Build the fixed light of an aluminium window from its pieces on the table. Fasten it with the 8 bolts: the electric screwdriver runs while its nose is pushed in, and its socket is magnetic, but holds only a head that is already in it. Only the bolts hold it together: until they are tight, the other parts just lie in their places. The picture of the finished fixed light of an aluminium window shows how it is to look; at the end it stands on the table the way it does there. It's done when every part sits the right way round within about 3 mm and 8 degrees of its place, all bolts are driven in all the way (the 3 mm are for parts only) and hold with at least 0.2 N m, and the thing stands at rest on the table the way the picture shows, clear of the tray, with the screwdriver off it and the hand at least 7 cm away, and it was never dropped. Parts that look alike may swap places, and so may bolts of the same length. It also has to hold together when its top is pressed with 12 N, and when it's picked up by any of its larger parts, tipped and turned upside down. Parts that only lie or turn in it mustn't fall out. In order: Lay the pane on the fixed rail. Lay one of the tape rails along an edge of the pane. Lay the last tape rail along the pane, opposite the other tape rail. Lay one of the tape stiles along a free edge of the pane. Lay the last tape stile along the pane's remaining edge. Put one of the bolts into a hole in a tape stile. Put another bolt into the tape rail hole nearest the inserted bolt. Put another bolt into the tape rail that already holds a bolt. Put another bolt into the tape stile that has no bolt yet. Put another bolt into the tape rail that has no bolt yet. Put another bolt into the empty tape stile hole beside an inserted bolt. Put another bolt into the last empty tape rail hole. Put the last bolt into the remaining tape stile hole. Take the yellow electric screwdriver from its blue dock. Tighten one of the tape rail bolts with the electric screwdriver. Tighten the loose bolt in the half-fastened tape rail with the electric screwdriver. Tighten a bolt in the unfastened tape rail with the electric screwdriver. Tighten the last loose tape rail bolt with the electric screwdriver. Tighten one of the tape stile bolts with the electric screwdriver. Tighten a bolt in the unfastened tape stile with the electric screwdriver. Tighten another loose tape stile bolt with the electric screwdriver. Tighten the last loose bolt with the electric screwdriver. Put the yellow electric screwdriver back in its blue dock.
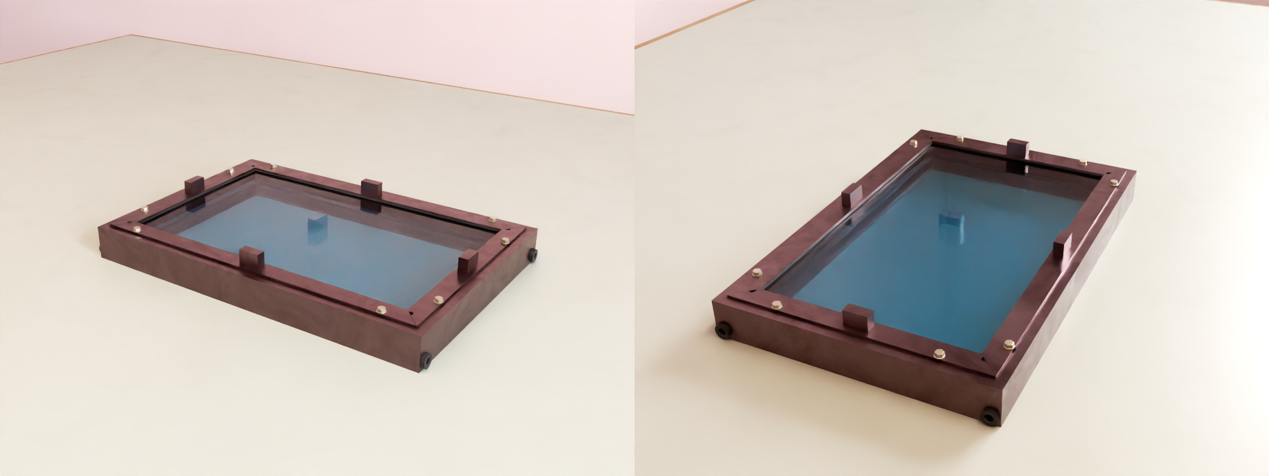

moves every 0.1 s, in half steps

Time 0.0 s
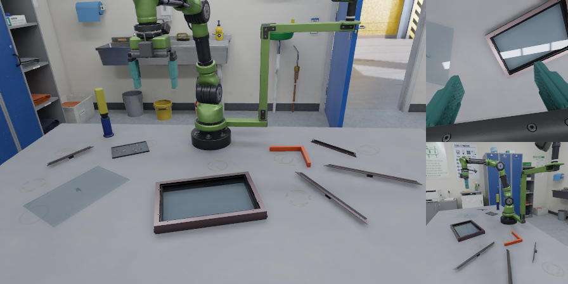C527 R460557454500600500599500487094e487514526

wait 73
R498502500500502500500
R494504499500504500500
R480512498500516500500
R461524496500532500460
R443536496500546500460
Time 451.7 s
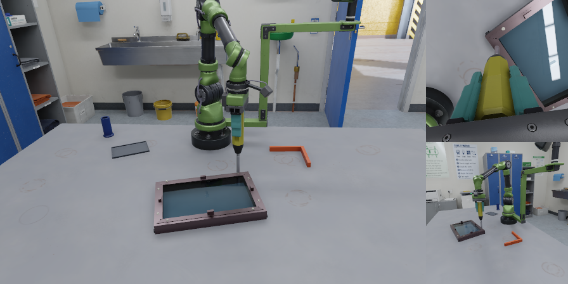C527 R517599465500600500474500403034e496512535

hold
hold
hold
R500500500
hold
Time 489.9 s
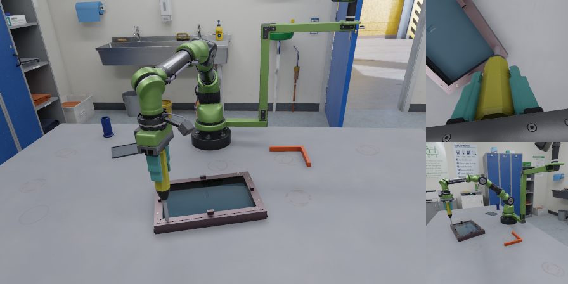C527 R466600409500600500474500403034e491539483

R498506498
hold
R498506500
R500506502
hold
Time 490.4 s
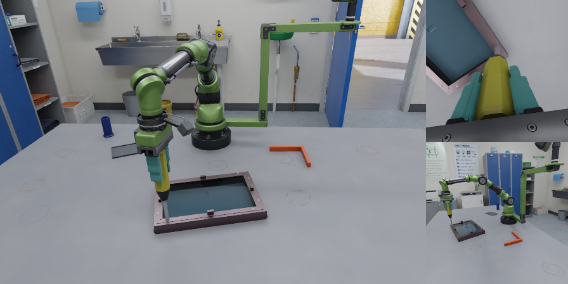C527 R466600409500600499474500403034e491539483

hold
hold
R500508502
hold
hold
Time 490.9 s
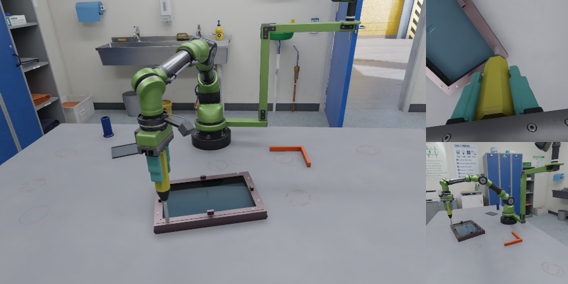C527 R466600409500600499474499403034e491539483

hold
hold
R500508500
hold
hold
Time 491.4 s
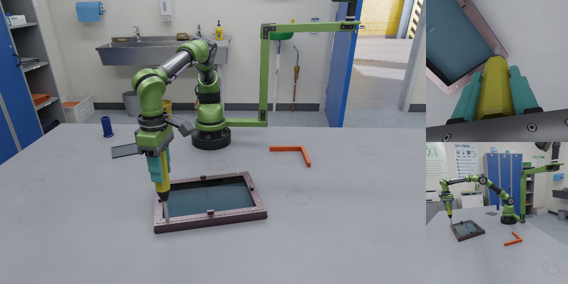C527 R466600409500600499474499403034e491539483

hold
hold
hold
R500506500
hold
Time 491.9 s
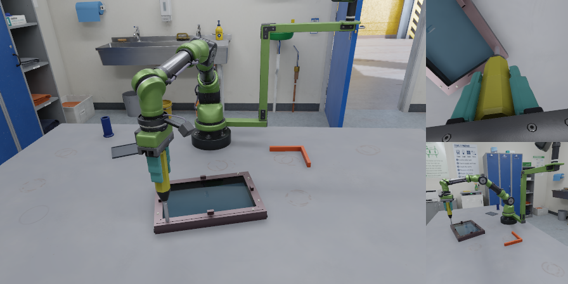C527 R466601409500600499474499403034e491539483

hold
hold
hold
hold
hold
